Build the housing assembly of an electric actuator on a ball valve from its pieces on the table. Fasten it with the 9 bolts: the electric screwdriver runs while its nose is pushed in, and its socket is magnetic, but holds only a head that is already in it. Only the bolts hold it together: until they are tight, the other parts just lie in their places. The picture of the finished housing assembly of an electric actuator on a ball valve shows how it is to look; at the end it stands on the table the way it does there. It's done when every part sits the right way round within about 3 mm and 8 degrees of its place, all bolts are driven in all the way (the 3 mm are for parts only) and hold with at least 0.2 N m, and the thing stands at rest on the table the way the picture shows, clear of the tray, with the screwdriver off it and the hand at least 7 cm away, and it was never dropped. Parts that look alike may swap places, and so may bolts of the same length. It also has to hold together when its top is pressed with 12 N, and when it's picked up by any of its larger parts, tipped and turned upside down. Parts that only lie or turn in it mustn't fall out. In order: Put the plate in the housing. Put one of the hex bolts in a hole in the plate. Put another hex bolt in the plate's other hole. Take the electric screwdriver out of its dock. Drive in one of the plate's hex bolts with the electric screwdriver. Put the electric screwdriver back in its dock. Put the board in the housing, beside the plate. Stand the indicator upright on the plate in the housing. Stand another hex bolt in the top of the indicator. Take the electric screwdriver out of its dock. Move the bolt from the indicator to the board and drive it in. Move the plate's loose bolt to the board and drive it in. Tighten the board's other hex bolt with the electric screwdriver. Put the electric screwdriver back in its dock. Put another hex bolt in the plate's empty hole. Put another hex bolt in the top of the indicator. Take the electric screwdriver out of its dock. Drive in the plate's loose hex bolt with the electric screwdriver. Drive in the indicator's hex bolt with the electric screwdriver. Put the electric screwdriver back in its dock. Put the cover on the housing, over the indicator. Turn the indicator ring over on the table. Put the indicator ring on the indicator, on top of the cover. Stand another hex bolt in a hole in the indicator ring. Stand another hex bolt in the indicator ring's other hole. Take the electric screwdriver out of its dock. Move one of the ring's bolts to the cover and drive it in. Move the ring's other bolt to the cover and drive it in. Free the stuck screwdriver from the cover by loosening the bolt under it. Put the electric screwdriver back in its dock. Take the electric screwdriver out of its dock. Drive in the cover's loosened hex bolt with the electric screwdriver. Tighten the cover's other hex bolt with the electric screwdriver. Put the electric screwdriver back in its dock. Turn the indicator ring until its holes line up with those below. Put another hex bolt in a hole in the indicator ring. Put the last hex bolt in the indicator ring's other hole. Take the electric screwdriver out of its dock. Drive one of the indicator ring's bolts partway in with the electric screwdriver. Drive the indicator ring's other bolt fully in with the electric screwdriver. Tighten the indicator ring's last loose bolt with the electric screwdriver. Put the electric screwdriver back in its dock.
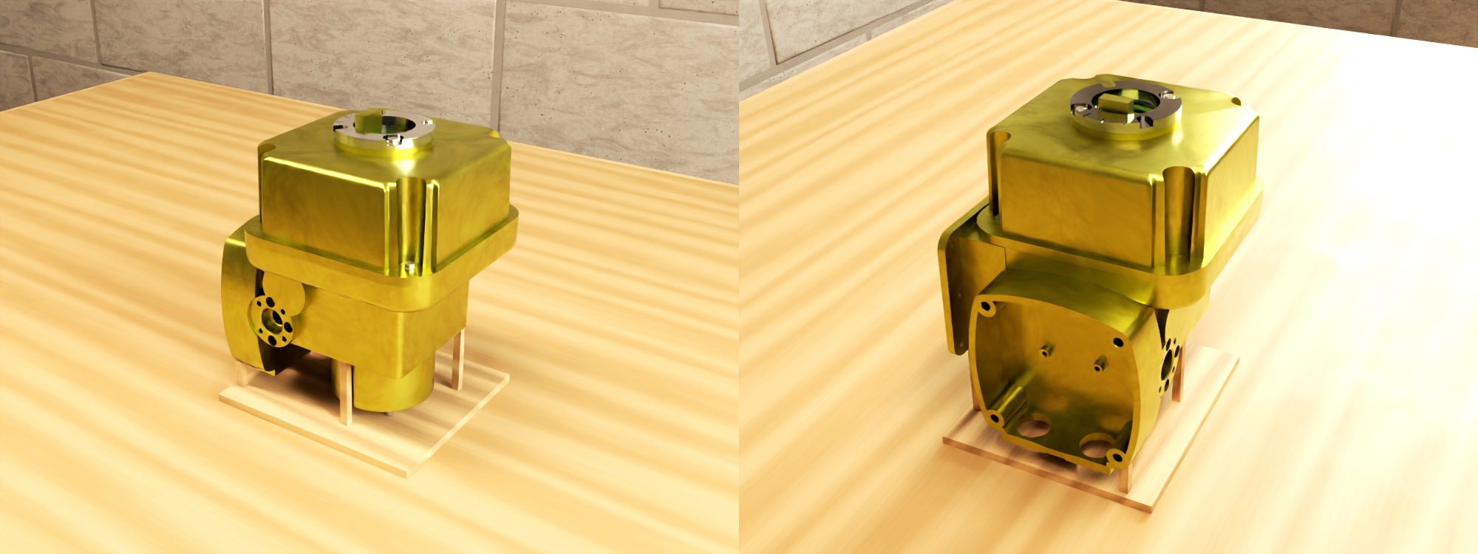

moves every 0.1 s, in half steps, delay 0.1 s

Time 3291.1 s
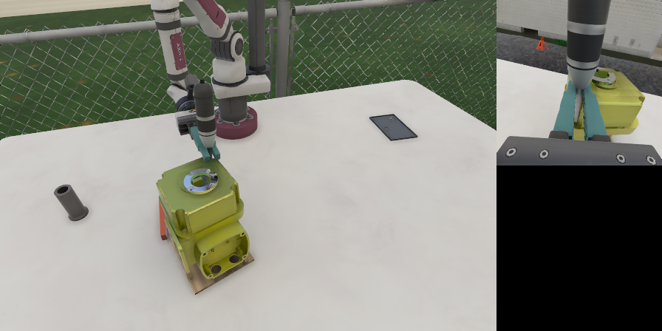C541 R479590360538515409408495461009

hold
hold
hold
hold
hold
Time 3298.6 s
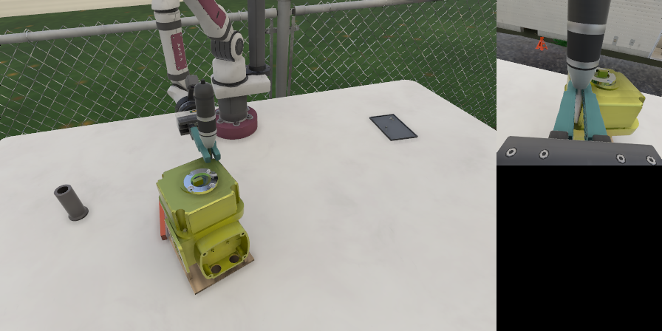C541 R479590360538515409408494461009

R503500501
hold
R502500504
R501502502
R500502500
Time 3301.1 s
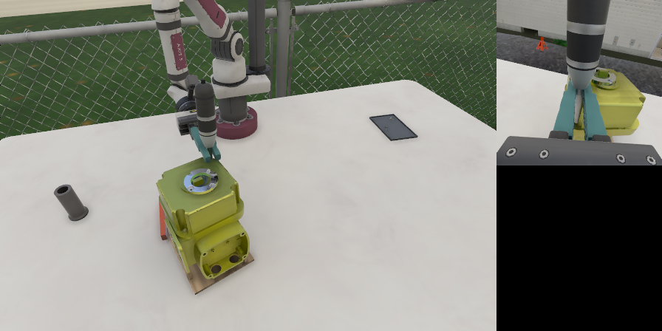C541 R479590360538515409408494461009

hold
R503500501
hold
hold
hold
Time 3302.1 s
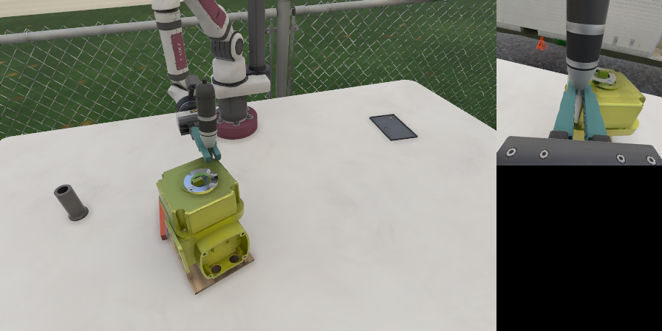C541 R479590360537515408408494461010

hold
hold
hold
hold
hold
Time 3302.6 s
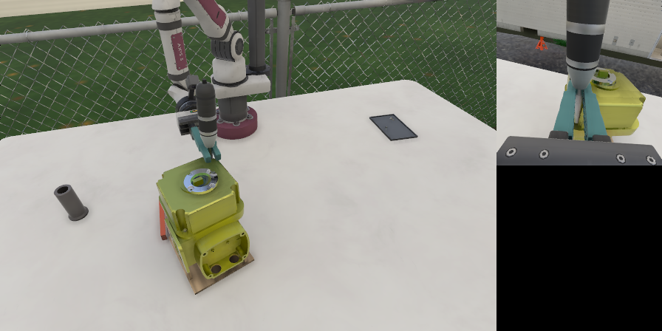C541 R480590360538515409408494461009

hold
hold
hold
hold
hold
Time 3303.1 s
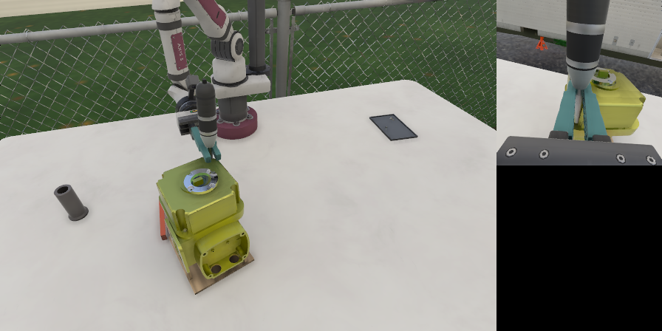C541 R480590360538515409408494461009

hold
hold
hold
hold
hold
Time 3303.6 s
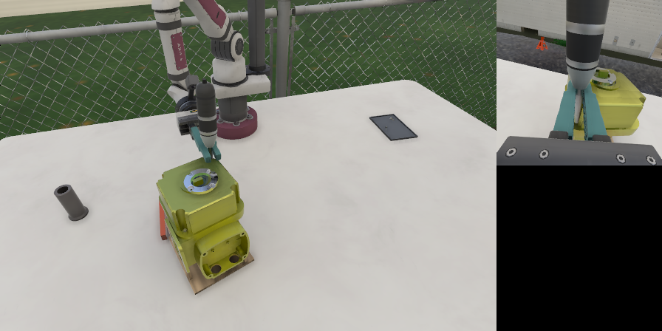C541 R479590360538515408408494461009

hold
hold
hold
hold
hold
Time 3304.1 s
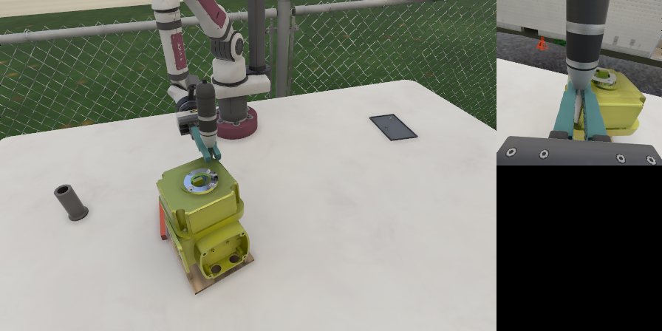C541 R479590360538515408408494461009

hold
hold
hold
hold
hold
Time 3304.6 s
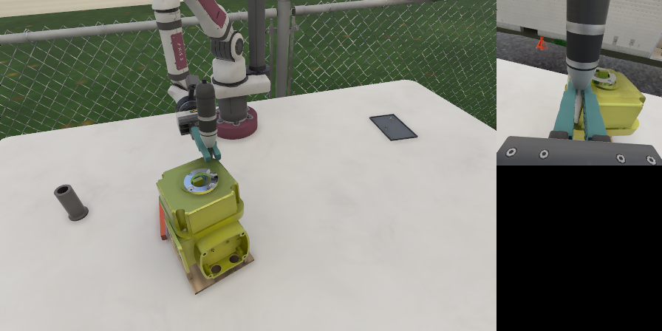C541 R479590360537515408408494461009

hold
hold
hold
hold
hold
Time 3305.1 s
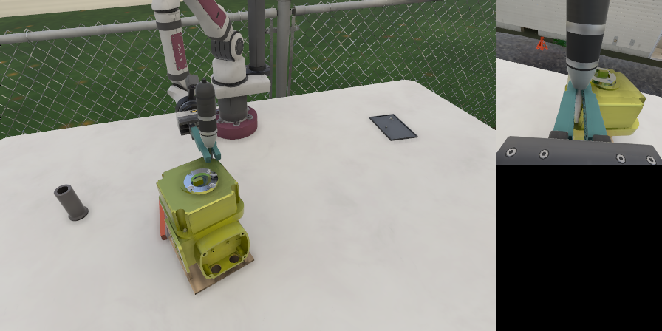C541 R479590360537515408408494461009

hold
hold
hold
hold
hold
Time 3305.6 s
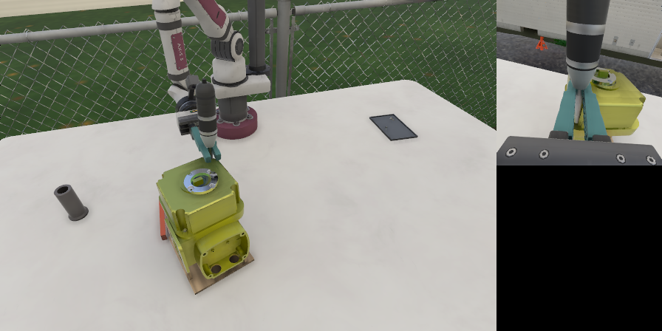C541 R479590360537515408408494461009

hold
hold
hold
hold
hold
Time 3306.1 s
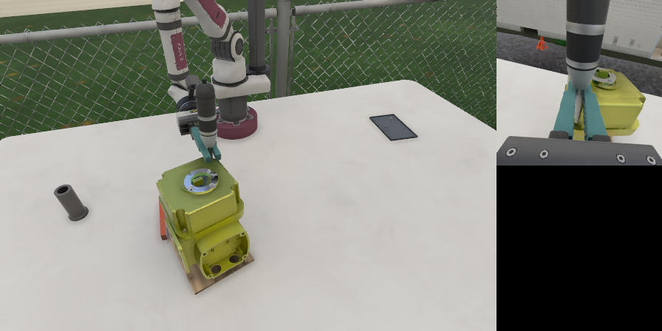C541 R479590360538515408408494461009

hold
hold
hold
hold
hold
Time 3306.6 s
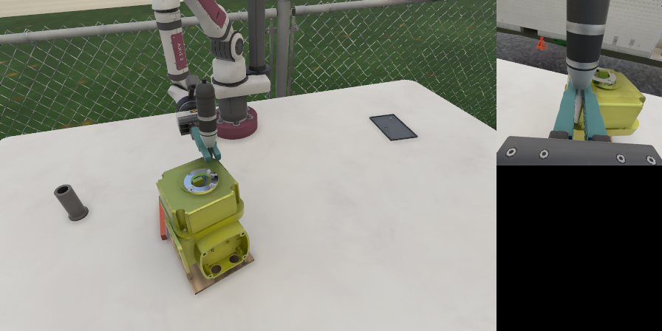C541 R479590360537515408408494461009

hold
hold
hold
hold
hold
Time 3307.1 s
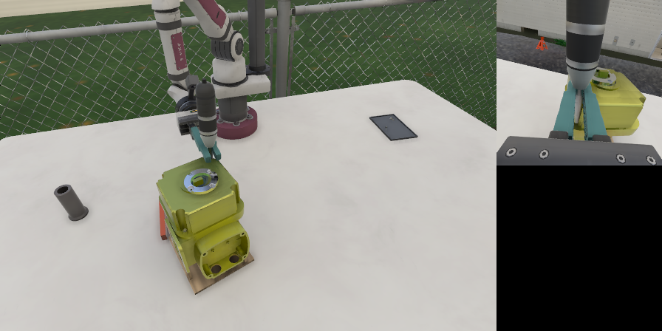C541 R479590360538515408408494461009

hold
hold
R503502501502500499507
hold
hold
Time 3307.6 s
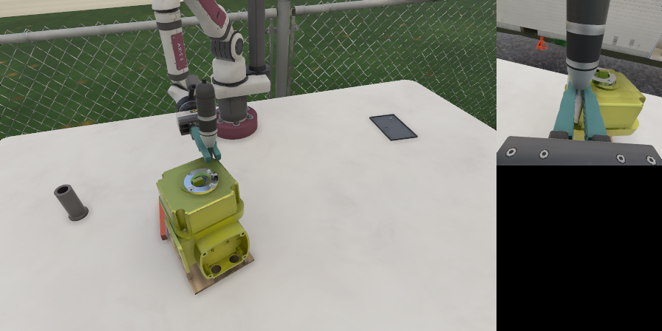C541 R480590360537515408408494461009

hold
R501502502
hold
hold
hold
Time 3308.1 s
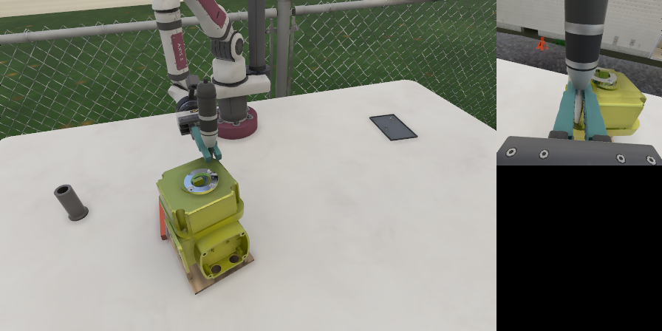C541 R480590360538515408408494461010

hold
hold
hold
R502502499
R501500497501500497500
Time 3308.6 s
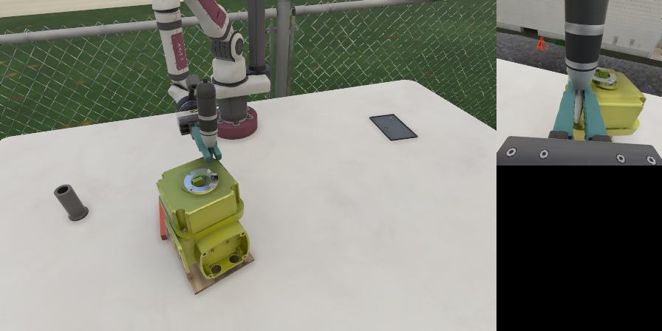C541 R480590360538515409408494461010

R503500496503500496500
R502500495
R502500495
R500500496501500497500
R502500495
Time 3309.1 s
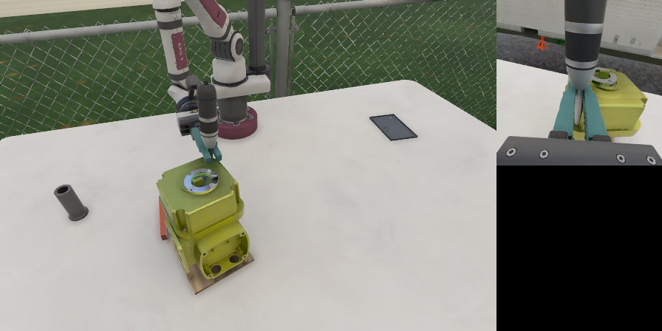C541 R480590359538515409408496461010

R503500496501500497500
hold
hold
R502500499
hold
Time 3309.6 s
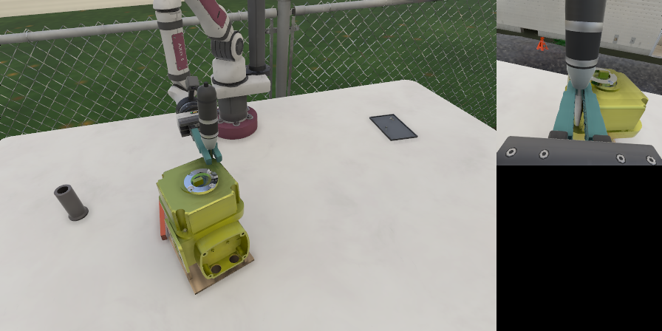C541 R480590358538515409408496461010

hold
hold
hold
hold
hold
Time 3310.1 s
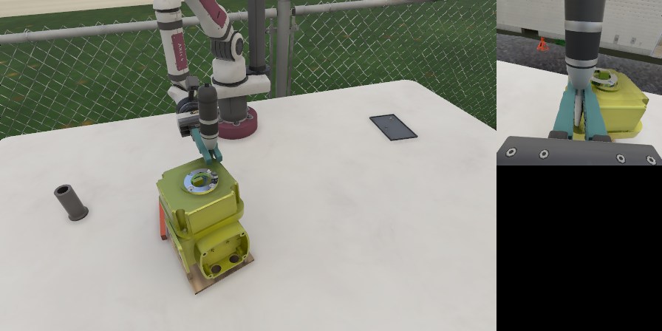C541 R480590358538515409408497461010

hold
hold
hold
hold
hold
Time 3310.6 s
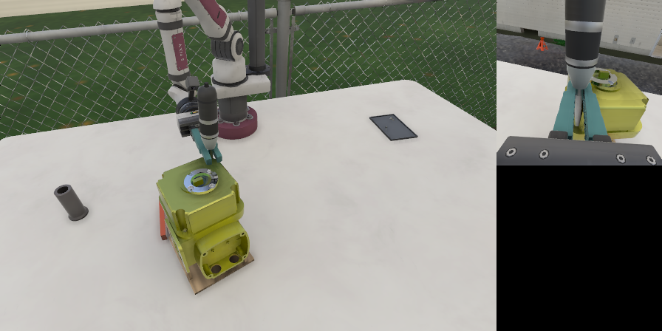C541 R480590358538515409408496461010

hold
hold
hold
hold
hold
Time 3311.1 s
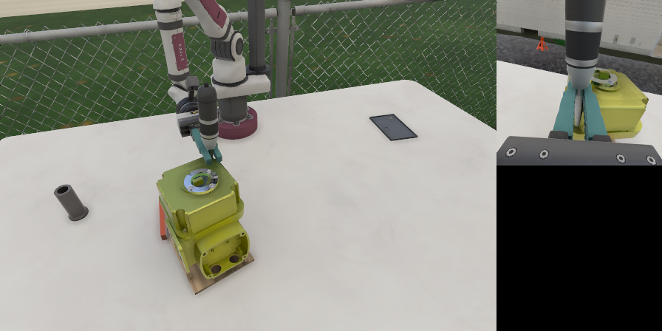C541 R480590358538515409408496461010

hold
hold
hold
hold
hold
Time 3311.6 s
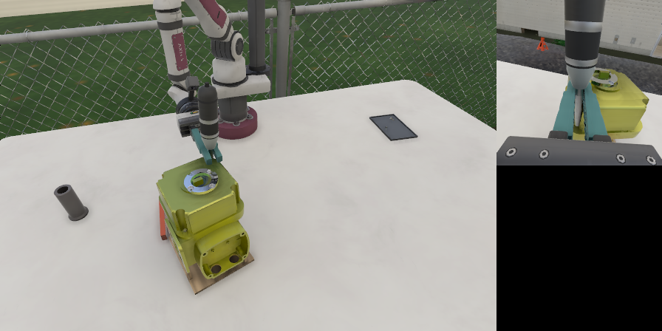C541 R480590358538515409408496461010

hold
hold
hold
hold
hold
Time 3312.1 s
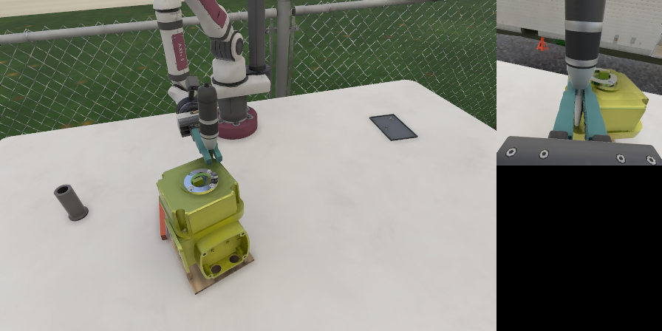C541 R480590358538515409408497461010

hold
hold
hold
hold
hold
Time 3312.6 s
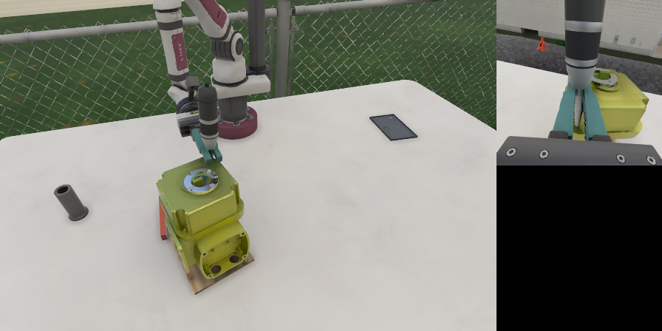C541 R480590358538515409408496461010

hold
hold
hold
hold
hold
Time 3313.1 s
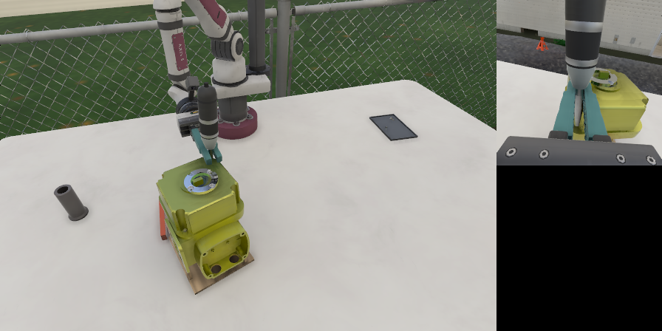C541 R480590358538515409408496461010

hold
hold
hold
hold
hold
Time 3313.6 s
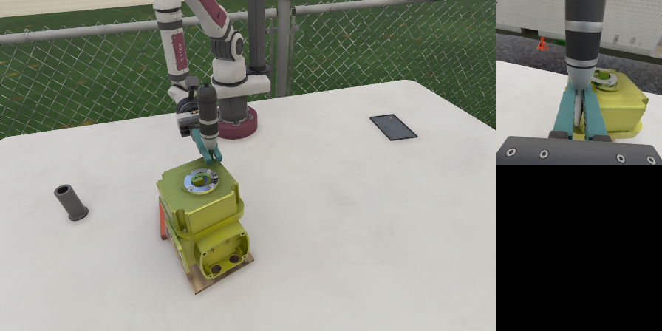C541 R480590358538515409408496461010

hold
hold
hold
hold
hold
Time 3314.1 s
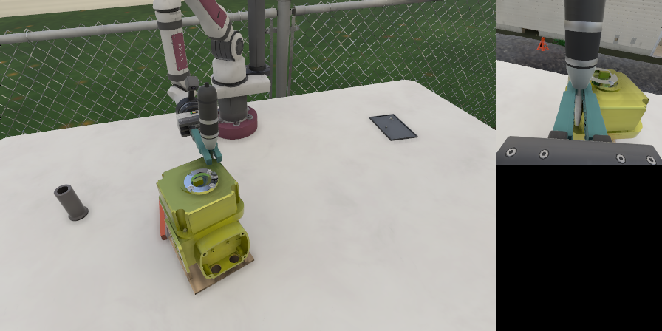C541 R480590358538515409408496461010

hold
hold
hold
hold
hold
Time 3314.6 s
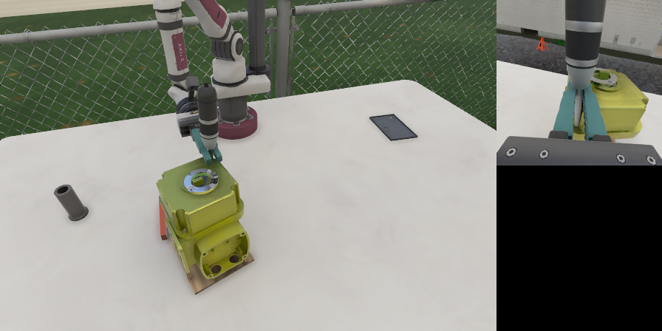C541 R480590358538515409408496461010

hold
hold
R500500500501500497490
R502500499
hold
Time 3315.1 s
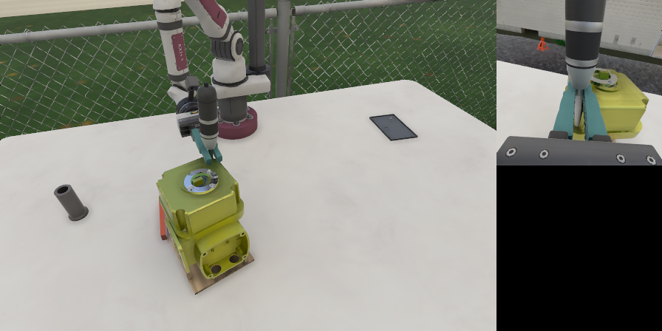C541 R480590358538515409408497462010

R504500498
R504500498501498497514
R504500498501498497504
hold
hold
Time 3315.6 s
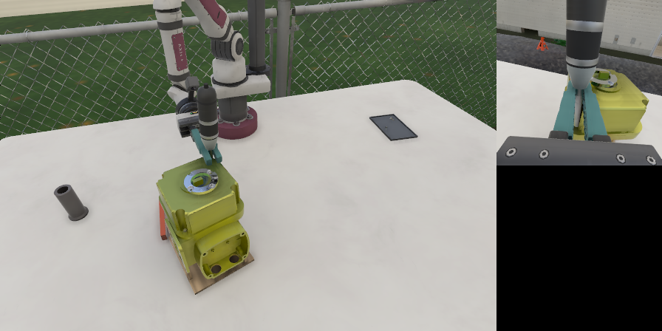C541 R480590357538515409408496461022

hold
hold
R500498500500498500500
R502498504500484500500
R501498506500472500500
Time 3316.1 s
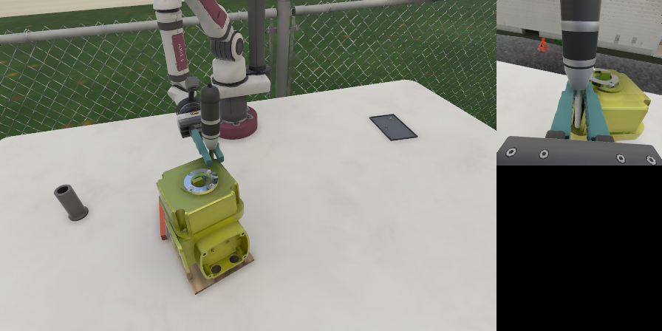C541 R481589358540515410409497459014

R500500509500466500500
R500500509500466500500
R500500509500466500500
R500500509500464500500
R500500509500464500500
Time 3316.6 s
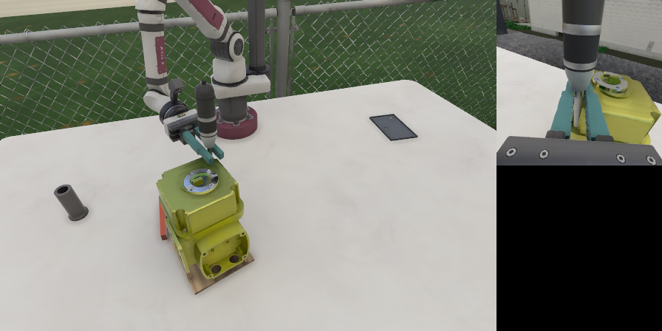C541 R481589360565515426425497434014

R500500509500466500500
R502500508502466499500
R505502504502464499500
R504500503502464499500
R504500503502466499500
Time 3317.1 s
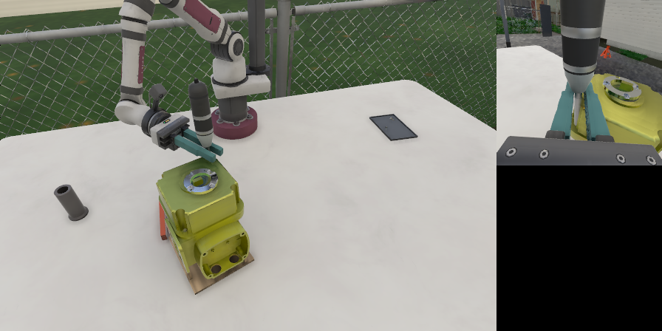C541 R482589362586515451451498413014

R502500504502466499500
R500500504502466499500
R501500506502466499500
R501502506502470499500
R499502503502482499500
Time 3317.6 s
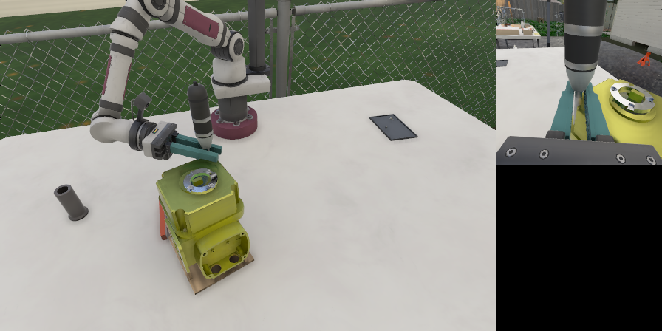C541 R483589363597515481481500402014

R500500500
hold
R502500499500500500486
hold
R500500500
